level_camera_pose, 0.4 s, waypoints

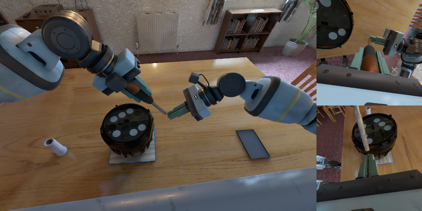R 48 386 291, -80 59 -10, -13 0 99, 2. L -45 273 279, 57 82 8, 81 -57 10, 30. Base. Camera 629, 0 75 66, 100 0 0
R512596323420559490487500599002 L489568320557582508581443510030 B500500500

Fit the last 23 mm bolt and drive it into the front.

R510595323420559490487500599000 L489568320557582508581443510001
